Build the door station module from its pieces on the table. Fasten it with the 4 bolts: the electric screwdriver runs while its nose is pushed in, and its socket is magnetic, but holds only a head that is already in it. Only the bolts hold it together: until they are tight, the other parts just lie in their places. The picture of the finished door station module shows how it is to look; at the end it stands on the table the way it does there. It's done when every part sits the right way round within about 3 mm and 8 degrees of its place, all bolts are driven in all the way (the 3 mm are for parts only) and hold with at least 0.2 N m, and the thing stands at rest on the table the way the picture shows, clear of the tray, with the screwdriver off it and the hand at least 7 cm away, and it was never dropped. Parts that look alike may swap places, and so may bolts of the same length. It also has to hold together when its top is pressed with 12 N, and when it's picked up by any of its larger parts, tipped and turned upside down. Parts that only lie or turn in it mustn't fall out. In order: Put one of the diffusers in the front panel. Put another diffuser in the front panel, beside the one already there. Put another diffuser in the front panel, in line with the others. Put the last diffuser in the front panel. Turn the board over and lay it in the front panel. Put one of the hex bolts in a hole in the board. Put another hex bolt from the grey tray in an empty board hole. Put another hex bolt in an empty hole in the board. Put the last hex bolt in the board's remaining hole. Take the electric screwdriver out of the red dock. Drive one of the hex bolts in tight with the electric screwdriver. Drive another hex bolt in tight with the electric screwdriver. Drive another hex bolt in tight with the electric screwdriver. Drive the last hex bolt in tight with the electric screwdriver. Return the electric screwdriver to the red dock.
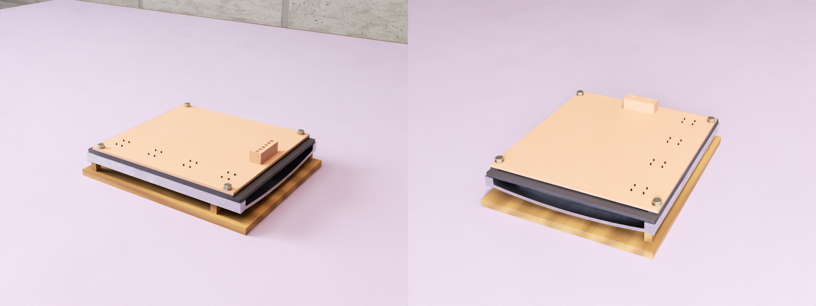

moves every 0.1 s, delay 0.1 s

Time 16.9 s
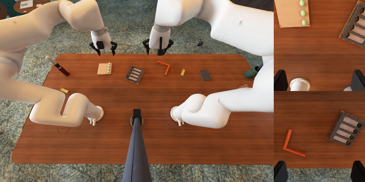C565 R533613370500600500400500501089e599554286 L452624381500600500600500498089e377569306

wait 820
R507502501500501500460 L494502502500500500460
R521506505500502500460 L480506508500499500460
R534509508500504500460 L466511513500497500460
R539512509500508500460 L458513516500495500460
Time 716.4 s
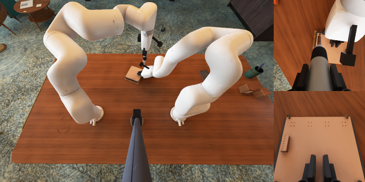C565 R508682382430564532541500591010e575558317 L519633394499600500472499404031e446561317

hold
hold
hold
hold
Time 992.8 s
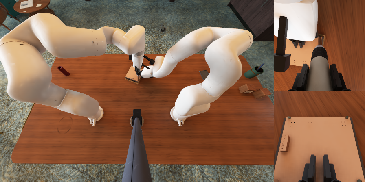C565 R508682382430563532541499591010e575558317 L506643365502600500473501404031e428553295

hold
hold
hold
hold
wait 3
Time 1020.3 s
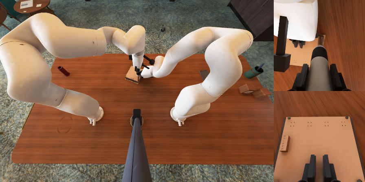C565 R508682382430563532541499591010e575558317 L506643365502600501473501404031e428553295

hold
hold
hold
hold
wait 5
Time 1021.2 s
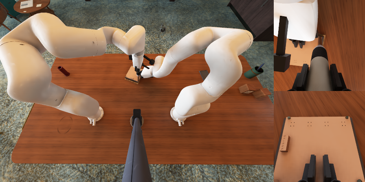C565 R508682382430563532541499591010e575558317 L506643365502600501473501404031e428553295

hold
hold
hold
hold
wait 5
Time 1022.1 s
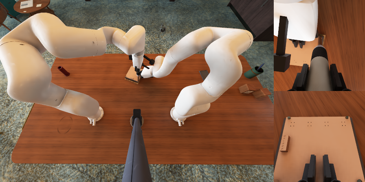C565 R508682382430563532541499591010e575558317 L506643365502600501473501404031e428553295

hold
hold
hold
hold
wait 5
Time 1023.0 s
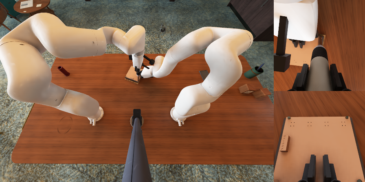C565 R508682382430563532541499591010e575558317 L506643365502600501473501404031e428553295

hold
hold
hold
hold
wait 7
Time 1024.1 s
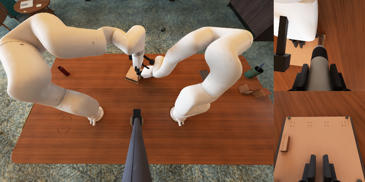C565 R508682382430563532541499591010e575558317 L506643365502600501473501404031e428553295

hold
hold
hold
hold
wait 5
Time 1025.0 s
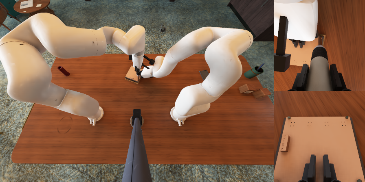C565 R508682382430563532541499591010e575558317 L506643365502600501473501404031e428553295

hold
hold
hold
hold
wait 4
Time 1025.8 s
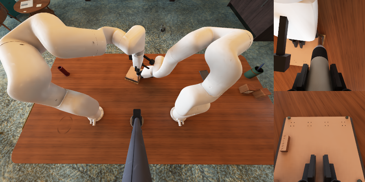C565 R508682382430563532541499591010e575558317 L506643365502600501473501404031e428553295

hold
hold
hold
hold
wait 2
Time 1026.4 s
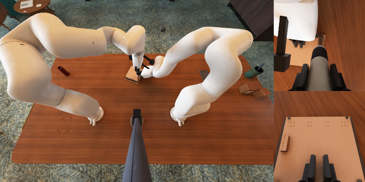C565 R508682382430563532541499591010e575558317 L506643365502600501473501404031e428553295

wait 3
L499504499
L499497499
L500489500
L498481502
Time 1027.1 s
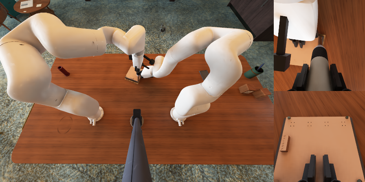C565 R508682382430563532541499591010e575558317 L506642365502600501473501404031e428553295

L495471506
L486472515500501499500
L476481523500504499500
L475490532500507500500
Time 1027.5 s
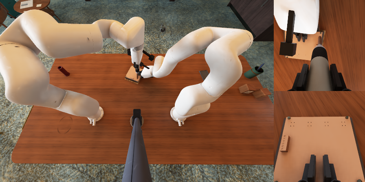C565 R508682382430563532541499591010e575558317 L503633367501600500472501404031e427553293

R501506497 L483494537500510500500
R501502498 L494498541500512500500
R501496498 L505498542501512500500
R501491498500500500500 L518500537501513500500
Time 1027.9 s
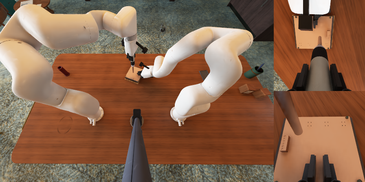C565 R508682382430564532541500591010e575558317 L495631383502600500459500409031e428554300

R499486499502500502500 L527501531501512500500
R497490488504499509500 L533502521501510500500
R494495476507499518500 L532502511501506500500
R496504477507500518500 L522501505500503500500
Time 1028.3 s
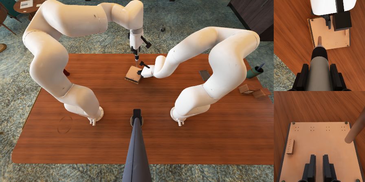C565 R508678379426559533540499591010e576556312 L505632396501600500444501417031e433558317

R498511486506500513500 L510500502
R500512495503500507500
R501510497
R500506500
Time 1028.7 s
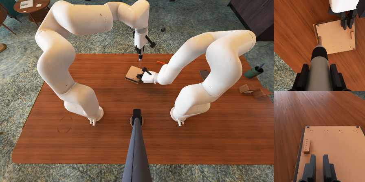C565 R507681372417541537541500591010e577559318 L511632397501600500442501419031e435560322

R500507500e494503506
R500506501
hold
hold
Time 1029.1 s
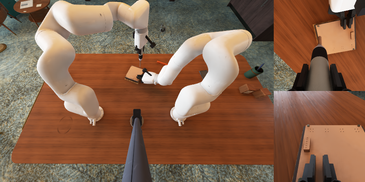C565 R507682372416540537540500592010e576559320 L511632397501600500442501419031e435560322

hold
hold
hold
hold
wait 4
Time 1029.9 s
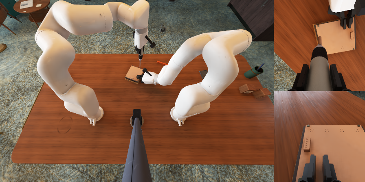C565 R507682372416540537540500592010e575559320 L511632397501600500442501419031e435560322

hold
hold
hold
hold
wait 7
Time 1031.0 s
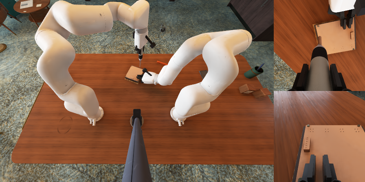C565 R507682372416540537540500592010e575559320 L511632397501600500442501419031e435560322

hold
hold
hold
hold
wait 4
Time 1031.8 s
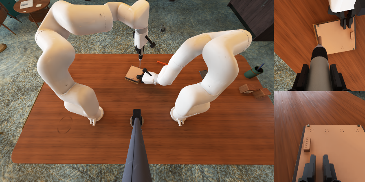C565 R507682372416540537540500592010e575559320 L511632397501600500442501419031e435560322

hold
hold
hold
hold
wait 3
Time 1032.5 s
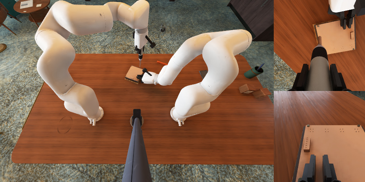C565 R507682373416540537540500592010e575559320 L511632397501600500442501419031e435560322

hold
hold
hold
hold
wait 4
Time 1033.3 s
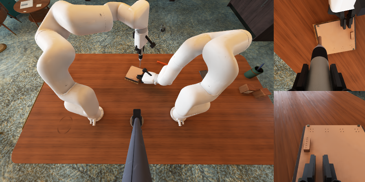C565 R507682373416540537540500592010e575559320 L511632397501600500442501419031e435560322

hold
hold
hold
hold
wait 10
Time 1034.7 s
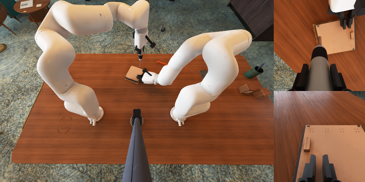C565 R507682373416540537540500592010e575559320 L511632397501600500442501419031e435560322

hold
hold
hold
hold
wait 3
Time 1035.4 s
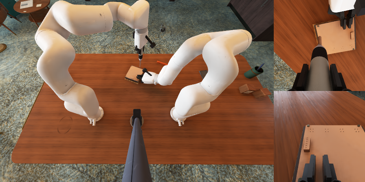C565 R507682373416540537540500592010e575559320 L511632397501600500442501419031e435560322

hold
hold
hold
hold
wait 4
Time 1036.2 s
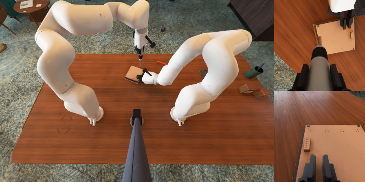C565 R507682373416540537540500592010e575559320 L511632397501600500442501419031e435560322

hold
hold
hold
hold
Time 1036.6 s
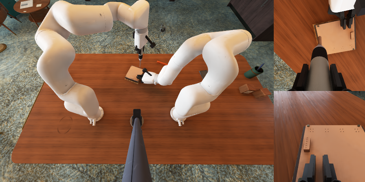C565 R507682373416540537540500592010e575559320 L511632397501600500442501419031e435560322

hold
hold
hold
hold
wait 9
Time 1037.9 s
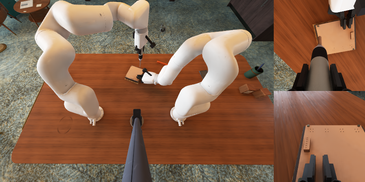C565 R507682373416540537540500592010e575559320 L511632397501600500442501419031e435560322

hold
hold
hold
hold
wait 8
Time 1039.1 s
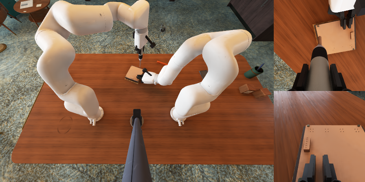C565 R507682373416540537540500592010e575560320 L511632397501600500442501419031e435560322

hold
hold
hold
hold
hold
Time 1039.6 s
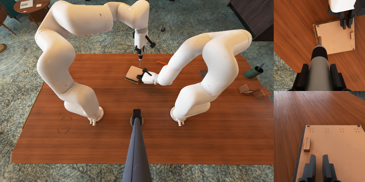C565 R507682373416540537540500592010e575560320 L511632397501600500442501419031e435560322

hold
hold
hold
hold
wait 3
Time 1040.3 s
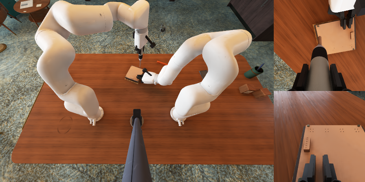C565 R507682373416540537540500592010e575560320 L511632397501600500442501419031e435560322

hold
hold
hold
hold
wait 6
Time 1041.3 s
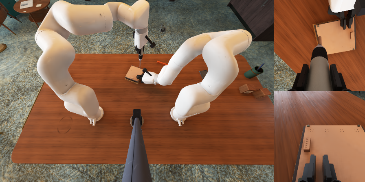C565 R507682373416540537540500592010e575560320 L511632397501600500442501419031e435560322

hold
hold
hold
hold
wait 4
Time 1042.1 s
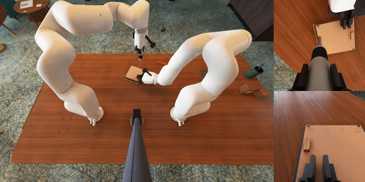C565 R507682373416540537540500592010e575560320 L511632397501600500442501419031e435560322

hold
hold
hold
hold
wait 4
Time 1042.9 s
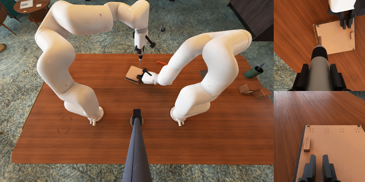C565 R507682373416540537540500592010e575560320 L511632397501600500442501419031e435560322

hold
hold
hold
hold
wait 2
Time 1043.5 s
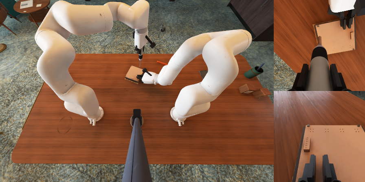C565 R507682373416540537540500592010e575560320 L511632397501600500442501419031e435560322

hold
hold
hold
hold
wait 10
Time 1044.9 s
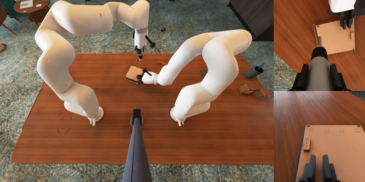C565 R507682373416540537540500592010e575560320 L511632397501600500442501419031e435560322

hold
hold
hold
hold
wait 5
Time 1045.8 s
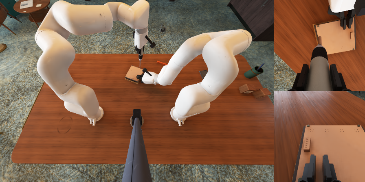C565 R507682373416540537540500592010e575560320 L511632397501600500442501419031e435560322

hold
hold
hold
hold
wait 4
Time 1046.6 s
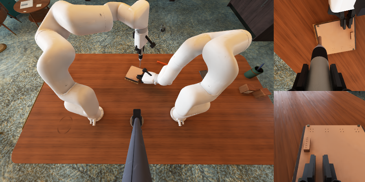C565 R507682373416540537540500592010e575560320 L511632397501600500442501419031e435560322

hold
hold
hold
hold
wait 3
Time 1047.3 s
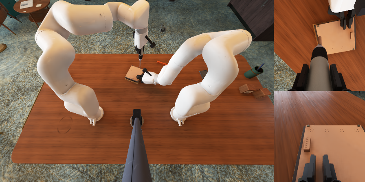C565 R507682373416540537540500592010e575560320 L511632397501600500442501419031e435560322

hold
hold
hold
hold
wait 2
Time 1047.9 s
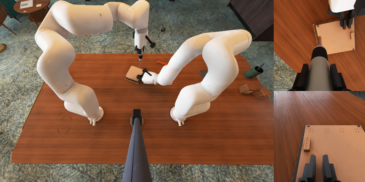C565 R507682373416540537540500592010e575560320 L511632397501600500442501419031e435560322

hold
hold
hold
hold
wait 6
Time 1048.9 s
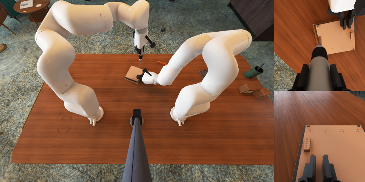C565 R507682373416540537540500592010e575560320 L511632397501600500442501419031e435560322

hold
hold
hold
hold
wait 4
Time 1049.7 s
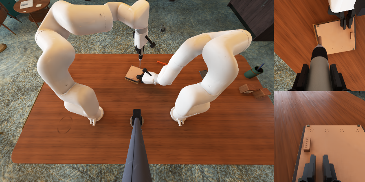C565 R507682373416540537540500592010e575560320 L511632397501600500442501419031e435560322

hold
hold
hold
hold
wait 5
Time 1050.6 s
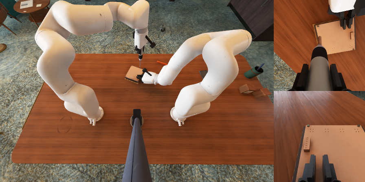C565 R507682373416540537540500592010e575560320 L511632397501600500442501419031e435560322

hold
hold
hold
hold
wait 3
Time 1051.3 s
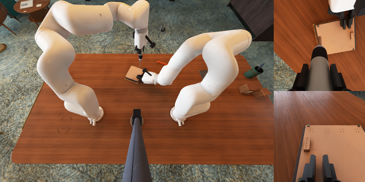C565 R507682373416540537540500592010e575560320 L511632397501600500442501419031e435560322

hold
hold
hold
hold
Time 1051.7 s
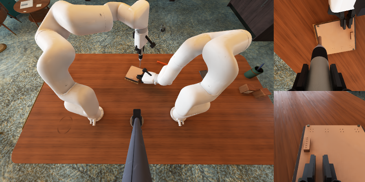C565 R506682373416540537540500592010e575560320 L511632397501600500442501419031e435560322

hold
hold
hold
hold
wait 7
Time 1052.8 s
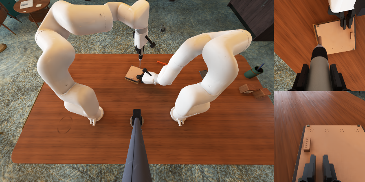C565 R506682373416540537540500592010e575560320 L511632397501600500442501419031e435560322

hold
hold
hold
hold
hold
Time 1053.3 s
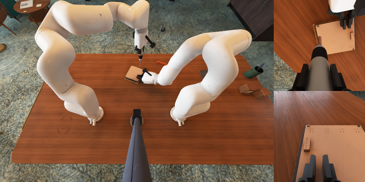C565 R506682373416539537540500592010e575560320 L511632397501600500442501419031e435560322

hold
hold
hold
hold
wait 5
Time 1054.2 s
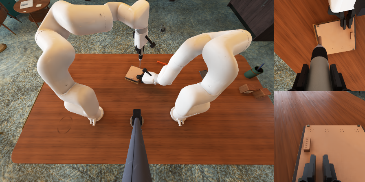C565 R506682373416539537540500592010e575560320 L511632397501600500442501419031e435560322

hold
hold
hold
hold
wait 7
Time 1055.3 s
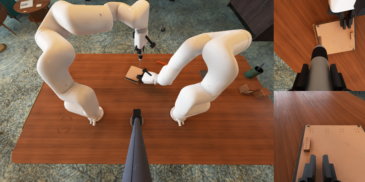C565 R506682373416539537540500592010e575560320 L511632397501600500442501419031e435560322

hold
hold
hold
hold
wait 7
